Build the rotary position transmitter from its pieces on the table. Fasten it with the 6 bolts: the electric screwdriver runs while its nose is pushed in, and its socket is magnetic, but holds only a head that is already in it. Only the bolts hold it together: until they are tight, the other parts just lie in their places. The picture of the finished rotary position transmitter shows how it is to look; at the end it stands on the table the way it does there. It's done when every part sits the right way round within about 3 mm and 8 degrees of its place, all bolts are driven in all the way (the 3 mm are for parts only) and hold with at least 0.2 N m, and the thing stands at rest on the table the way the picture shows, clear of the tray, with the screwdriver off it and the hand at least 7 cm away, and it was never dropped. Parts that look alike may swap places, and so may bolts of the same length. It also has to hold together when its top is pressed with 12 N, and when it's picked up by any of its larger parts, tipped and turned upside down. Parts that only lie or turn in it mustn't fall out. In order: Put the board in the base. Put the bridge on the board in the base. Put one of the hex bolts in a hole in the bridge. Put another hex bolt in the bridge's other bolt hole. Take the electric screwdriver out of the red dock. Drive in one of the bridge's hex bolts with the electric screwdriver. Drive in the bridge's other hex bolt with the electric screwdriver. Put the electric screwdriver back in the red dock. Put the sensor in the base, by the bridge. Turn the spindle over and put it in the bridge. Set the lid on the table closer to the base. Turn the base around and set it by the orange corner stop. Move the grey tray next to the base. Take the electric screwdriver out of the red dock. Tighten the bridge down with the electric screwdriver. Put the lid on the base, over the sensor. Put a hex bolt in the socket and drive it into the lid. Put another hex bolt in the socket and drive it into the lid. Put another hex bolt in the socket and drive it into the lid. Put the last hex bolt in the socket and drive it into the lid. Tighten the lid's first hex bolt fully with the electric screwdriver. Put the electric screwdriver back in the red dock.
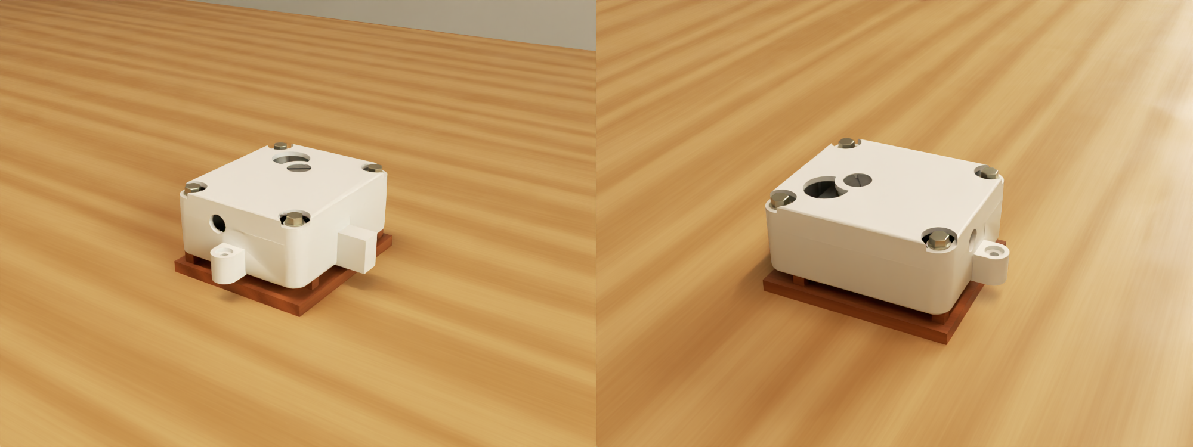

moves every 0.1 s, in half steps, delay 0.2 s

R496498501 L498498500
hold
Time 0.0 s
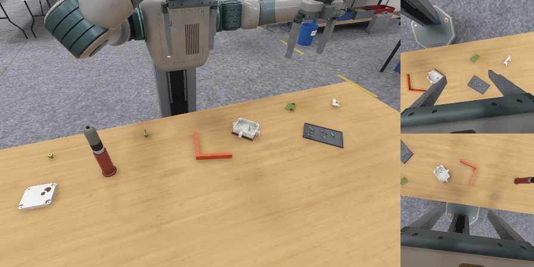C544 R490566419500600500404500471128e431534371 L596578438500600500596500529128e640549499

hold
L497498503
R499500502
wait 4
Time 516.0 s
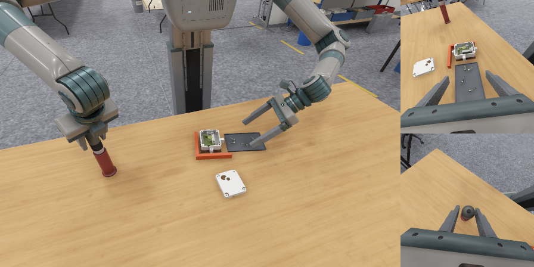C544 R416610359464587534568500573041e380518387 L542634390428570497495500600112e635578464

hold
R500498502498500500490
R500496502498500500490
R498496500498500500490
R498496500500500500490
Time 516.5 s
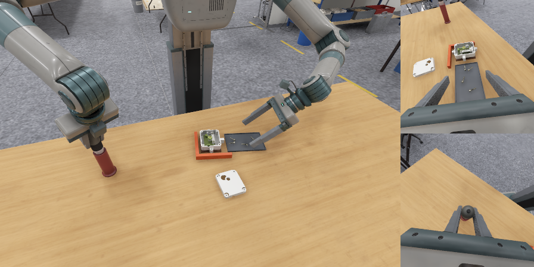C544 R416610359464587535569499573032e380518387 L542634390428570497495500600112e635578464

R500496500500500502490
hold
hold
hold
hold
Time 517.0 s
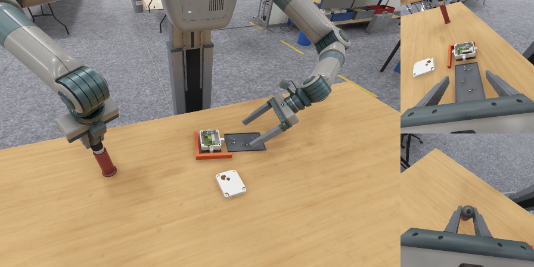C544 R416610359464587535569499573032e381518387 L542634390428570497495500600112e635578464

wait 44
L499500502
L494510501
L488524503
L486534503
L488538503
L494534501
L498528500
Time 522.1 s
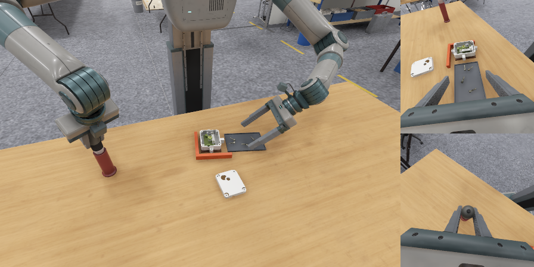C544 R416610359464586535569499573032e381518387 L541637390428569497496500600112e634579464

L500516500
L500508502
hold
hold
L500498502498500500460
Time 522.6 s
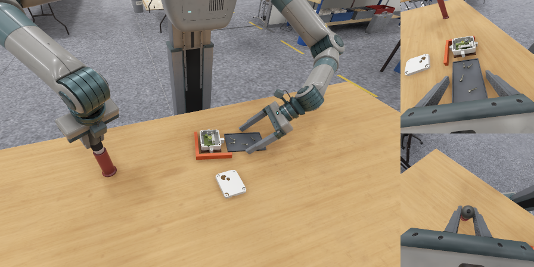C544 R416610359464586535569499573032e381518387 L540643390428569497496500600112e632582464

L500498502498500500460
L500498502500500500460
L500498502500500500490
L500498502500500500490
L500498502500500500490
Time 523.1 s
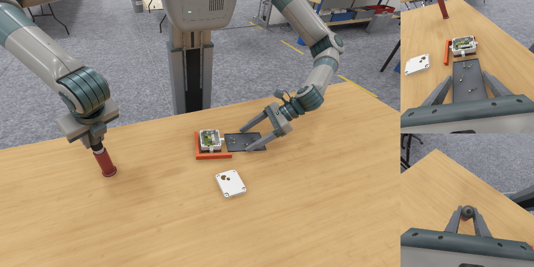C544 R416610359464586535569499573032e381518387 L540643390428569497495500600096e632582464

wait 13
L497498503
L486498501
L476498502
L463500500
L459500499
L459498499
L463498500
hold
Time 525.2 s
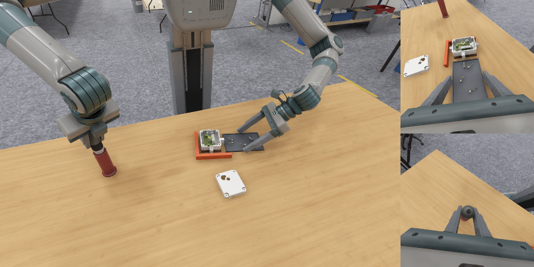C544 R416610359463586535569500573032e381518387 L537643389429571496495500600096e631582463

hold
R498498500
hold
R498498500498500500500
hold
hold
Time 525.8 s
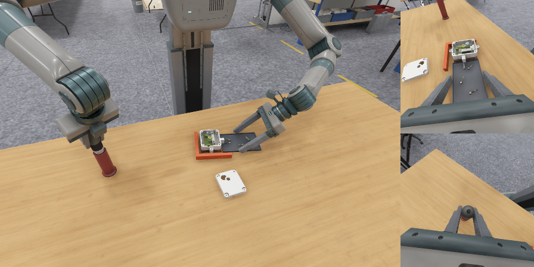C544 R416610359464586535569499573032e381518387 L534643389429570496495500600096e629583462

hold
L488496503
L484496502
L482496502
L482496502
L484496502
L486496501
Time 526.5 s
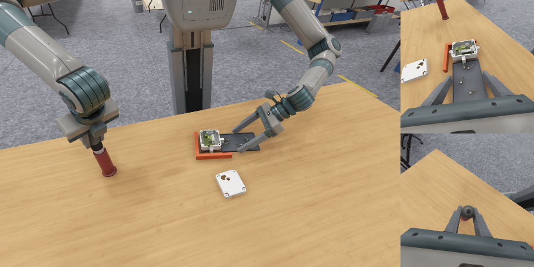C544 R416610359464586535569499573032e381518387 L532643389429570497495500600096e628584461

L485496499
L485496499
L486496501
L484496502
L482496500
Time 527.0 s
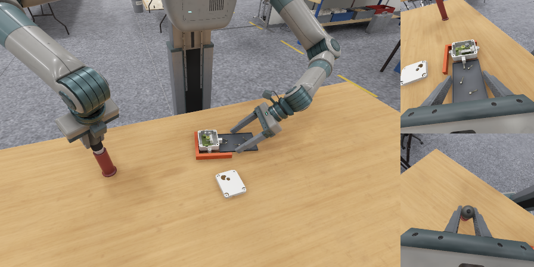C544 R416610359464586535569499573032e381518387 L530643389429570497495500600096e627584460

L480496501
hold
L478496501
hold
hold
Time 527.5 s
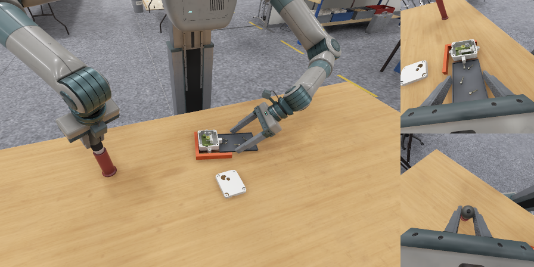C544 R416610359463586535569500573032e381518387 L530643389429571497495500600096e627584460

L478496501
L476496502
hold
hold
hold
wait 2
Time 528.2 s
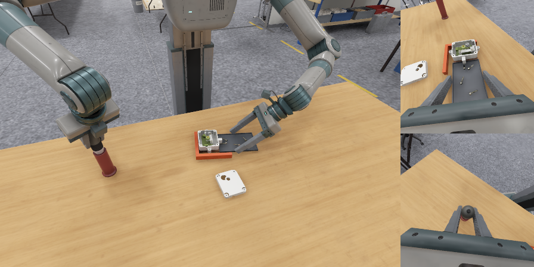C544 R416610359463586535569500573032e381518387 L530643389430571497495500600096e627584460

Le462552521
hold
L476496504
L476496504
hold
L482498504
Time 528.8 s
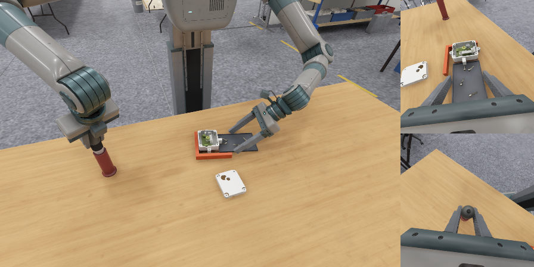C544 R416610359464586535569499573032e380518387 L529643389429571496494500600096e623589462

R498490500 L482498504
R496470499 L481498505
R496444499 L478498503
R496418501e492462508
R499398502 L476498504
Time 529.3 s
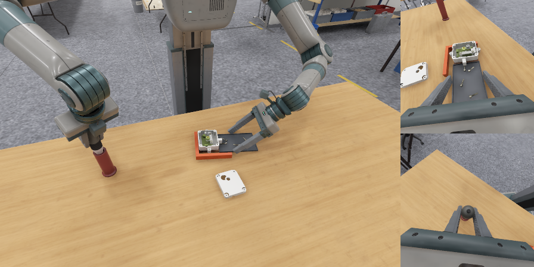C544 R416608359464587534568500573032e380518387 L528643389429571496495500600096e623590462

R499384502
R499376504
R508374506e502434508
R526384514500504500500e513430501
R562412529496512499500 L476498504
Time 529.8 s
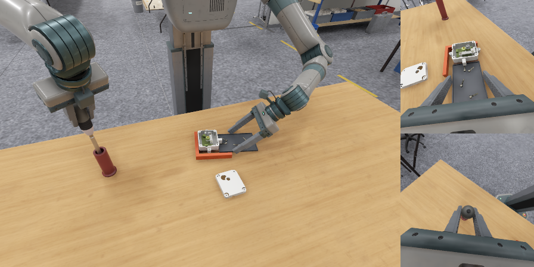C544 R416586359464587534569500573032e377509391 L528643389430571497495500600096e623590462

R590448543493522497500
R608482551493534496500e538480477
R613502552492544494500 L484498504
R617514551492550494500 L486494503
R619520550492552494500 L482494504
